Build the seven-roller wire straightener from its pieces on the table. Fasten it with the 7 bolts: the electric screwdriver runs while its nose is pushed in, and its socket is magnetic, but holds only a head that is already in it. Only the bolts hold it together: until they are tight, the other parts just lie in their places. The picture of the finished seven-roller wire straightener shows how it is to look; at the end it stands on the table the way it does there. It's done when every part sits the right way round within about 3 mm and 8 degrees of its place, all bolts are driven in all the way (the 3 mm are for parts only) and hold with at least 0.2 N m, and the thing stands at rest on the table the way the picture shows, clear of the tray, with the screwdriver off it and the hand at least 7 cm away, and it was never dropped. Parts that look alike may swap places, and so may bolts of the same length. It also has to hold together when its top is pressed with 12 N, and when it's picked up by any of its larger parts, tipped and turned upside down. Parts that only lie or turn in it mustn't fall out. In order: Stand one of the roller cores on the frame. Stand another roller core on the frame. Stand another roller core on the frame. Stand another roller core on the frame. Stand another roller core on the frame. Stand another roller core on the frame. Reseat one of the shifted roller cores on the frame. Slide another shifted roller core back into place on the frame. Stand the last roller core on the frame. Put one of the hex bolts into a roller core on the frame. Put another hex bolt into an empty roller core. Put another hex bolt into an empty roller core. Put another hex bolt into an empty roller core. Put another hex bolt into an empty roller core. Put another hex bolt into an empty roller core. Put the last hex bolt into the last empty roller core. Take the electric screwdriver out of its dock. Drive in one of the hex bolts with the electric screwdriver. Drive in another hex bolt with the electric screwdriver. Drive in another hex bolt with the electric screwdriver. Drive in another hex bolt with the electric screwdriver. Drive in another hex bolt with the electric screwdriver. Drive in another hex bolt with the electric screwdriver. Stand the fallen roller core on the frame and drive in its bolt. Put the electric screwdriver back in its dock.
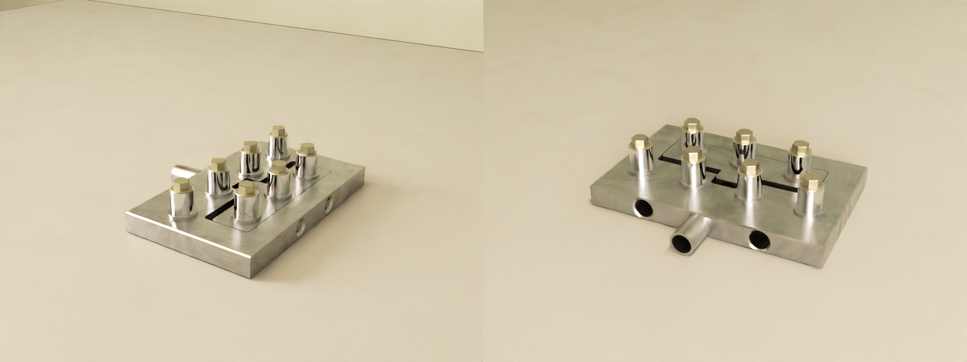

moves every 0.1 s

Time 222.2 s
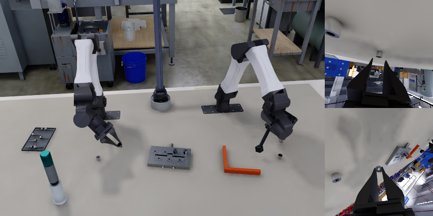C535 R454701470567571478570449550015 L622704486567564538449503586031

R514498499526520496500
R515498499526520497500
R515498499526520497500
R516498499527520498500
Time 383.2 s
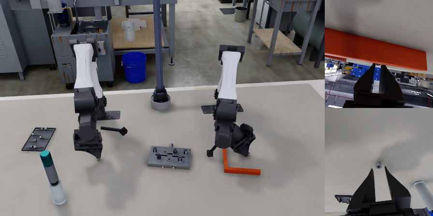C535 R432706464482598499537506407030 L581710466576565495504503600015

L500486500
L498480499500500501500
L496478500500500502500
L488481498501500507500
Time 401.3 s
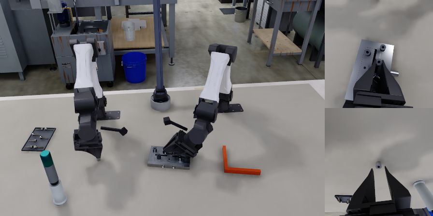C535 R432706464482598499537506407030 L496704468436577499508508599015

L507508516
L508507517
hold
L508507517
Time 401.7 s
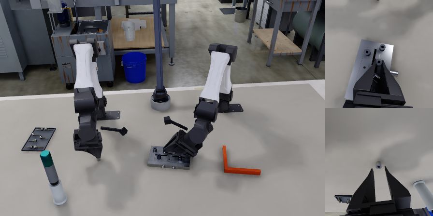C535 R432706464482598499537506407030 L497704468436577498508509599015

hold
hold
hold
hold
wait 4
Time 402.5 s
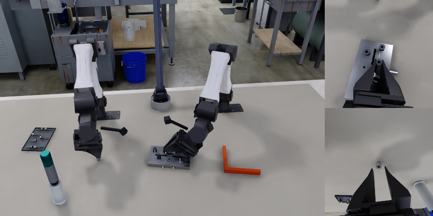C535 R432706464482598499537506407030 L497703469436577498508509599015

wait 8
L506509515
L506510515
L506511515
L506513515
L506514515
L506515515
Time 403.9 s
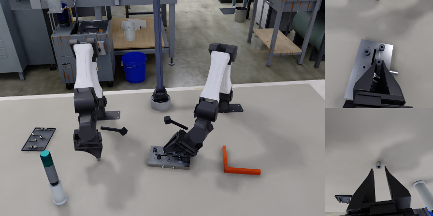C535 R432706464482598499537506407030 L497704469436577498508509599015

hold
hold
hold
L507514516
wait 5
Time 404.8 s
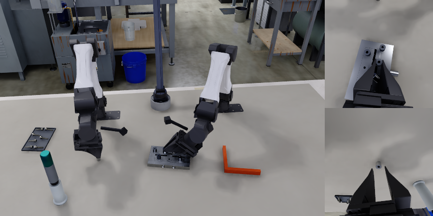C535 R432706464482598499537506407030 L496704468436577498508510599015

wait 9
L508513517
L508512518
L508511519
L509511519
L509511520
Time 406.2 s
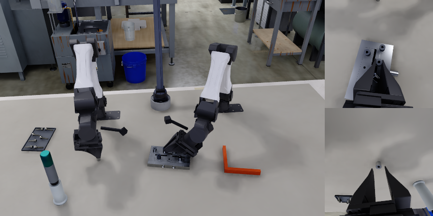C535 R432706464482598499537506407030 L496704468435576497508510599015

hold
L508511519
hold
hold
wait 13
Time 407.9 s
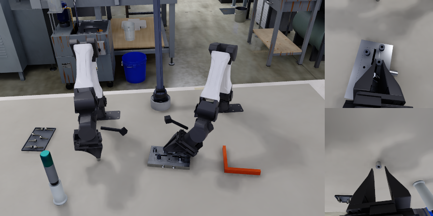C535 R432706464482598499537506408030 L497703469435576497508510599015

hold
hold
hold
hold
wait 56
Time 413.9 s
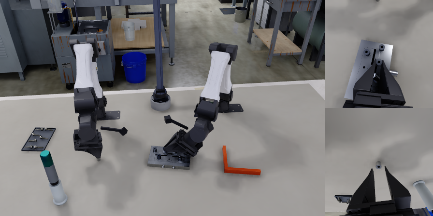C535 R432706464482598499538506408030 L497703469435576497508510599015

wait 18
L508510518
L508509518
L508508518
L508507518
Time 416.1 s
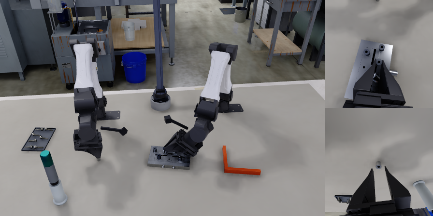C535 R432706464482598499538506408030 L497703469436576497508510599015

L507505518
L508503518
L508501517
L508498515
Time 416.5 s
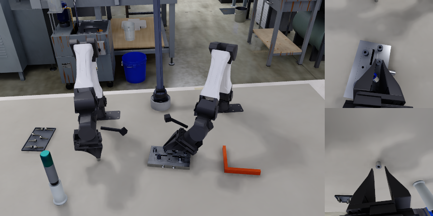C535 R432706464482598499538506408030 L497702470436577499508509599015

L508495513
L507492512
L504488508
L502488504
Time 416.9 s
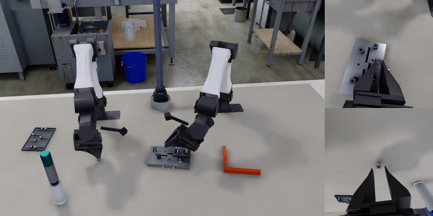C535 R432706464482598499538506408030 L498700473438579503508503600015

L502490503
L502494502
hold
hold
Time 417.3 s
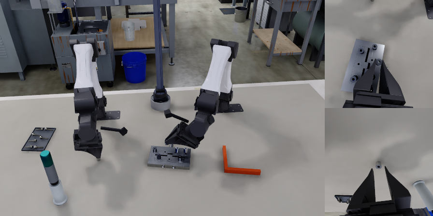C535 R432706464482598499538506408030 L498697473439579504508501600015

hold
hold
hold
hold
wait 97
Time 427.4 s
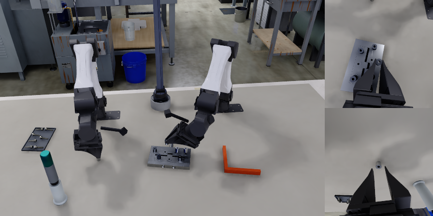C535 R432706464482598499538506408030 L498697473439579504508501600015

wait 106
L501500498
L502500493501500499500
L504500482501501499500
L506501469
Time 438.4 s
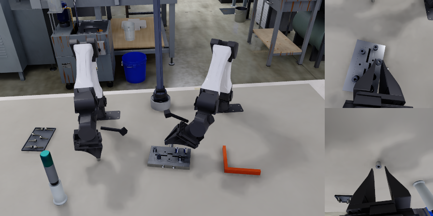C535 R432706464482598499538506408030 L499697471439579504508501600015

L508505464502502499500
L508510468502503499500
L506514479
L504514492
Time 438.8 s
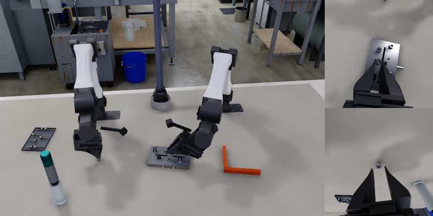C535 R432706464482598499538506408030 L501699459440580504508501600015

L501511499
L500507502
L499503502501502501500
hold
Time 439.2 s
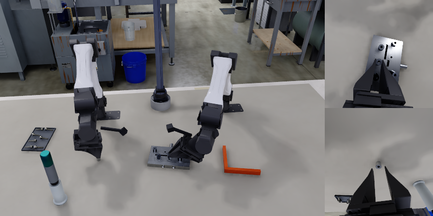C535 R432706464482598499538506408030 L501702458441581506509500600015

hold
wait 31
L498501502
L497502503
L496505503
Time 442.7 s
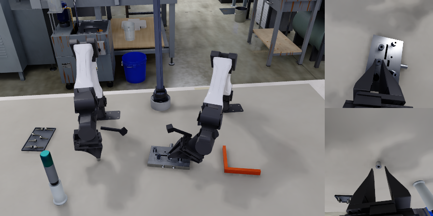C535 R432706464481598499538506408030 L501702458441581506510499600015

L496506503
L497507502
L497505500
L498504500
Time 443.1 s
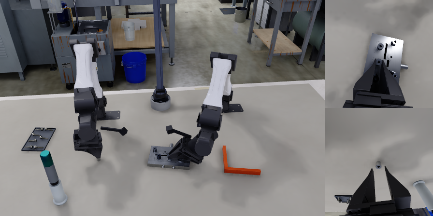C535 R432706464481598499538506408030 L501704459441581507510499599015

hold
hold
hold
hold
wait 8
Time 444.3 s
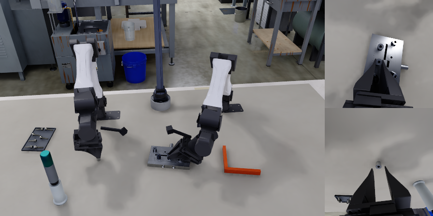C535 R432706464481598499538506408030 L500704459441580507510499599015

hold
hold
hold
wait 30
L499501500500500500515
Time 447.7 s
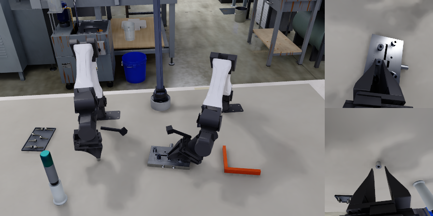C535 R432706464481598499538506408030 L500704459440580507510499599015

L499501500500500500510
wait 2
L500501499
L500499499
L500496499
L500491500
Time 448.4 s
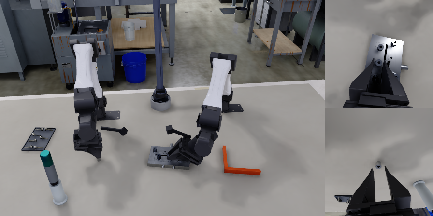C535 R432706464481598499538506408030 L500704459440580506510500599025

L500486500
L501482502500501498500
L502480504499502496500
L504484507498504491500
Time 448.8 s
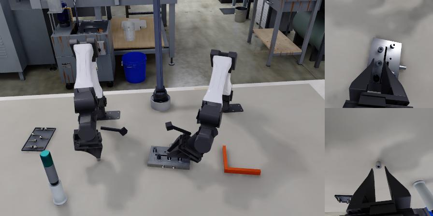C535 R432706464481598499538506408030 L500699458441580506511501599025

L507490510496507485500
L510496512495510480500
L513499514493512477500
L516502515492513474500
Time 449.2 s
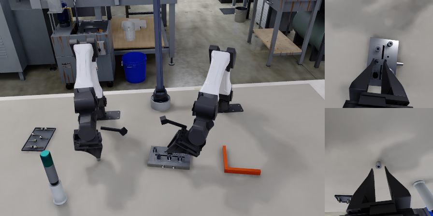C535 R432706464481598499538506408030 L500696460451587505518505598025

L517503516492513473506
L518503515492514473500
L519502514492514473500
L520501513491515473500
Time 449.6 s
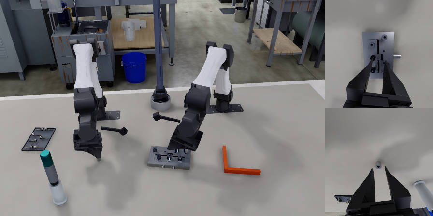C535 R432706464481598499538506408030 L502696464474596501533508594031

L520501513491515473500
L520500512491515473500
L519500511491515474500
L519500510491515475500
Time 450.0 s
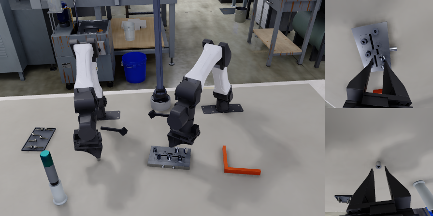C535 R432706464481598499538506408030 L505696467493600495546507589031

L518502508492514476500
L517507506493511480500
L514510504495509484500
L511514502
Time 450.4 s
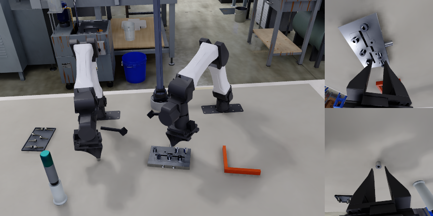C535 R432706464481598499538506408030 L508698470512599488558503582031

L508513500
L505510498
L502507497
L501504497498501499500
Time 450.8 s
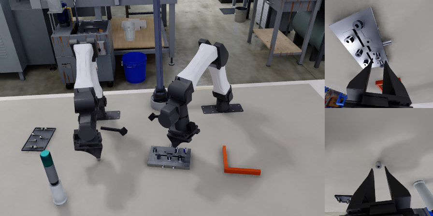C535 R432706464481598499538506408030 L509700470515598487559501581031

hold
hold
hold
hold
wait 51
